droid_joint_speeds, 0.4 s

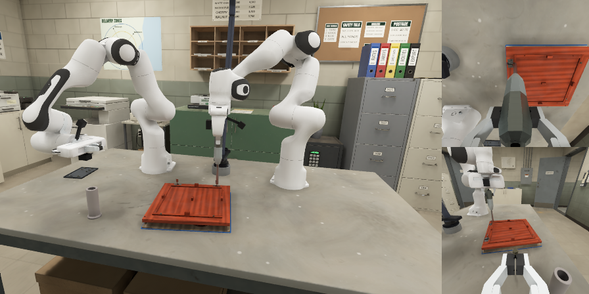R joints -13 20 -22 133 61 111 20, 449 -400 222, 0 100 -1, 100 0 1, 2. L joints 21 -26 35 154 19 49 -39, 281 42 252, 1 0 -100, 98 17 0, 34. Camera 1290 263 494, -95 -20 -25, -21 98 3

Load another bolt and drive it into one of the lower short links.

[0.00, 0.01, 0.01, -0.01, 0.01, 0.00, 0.04, 1.00, 0.00, 0.00, 0.00, 0.00, 0.00, 0.00, 0.00, 1.00]
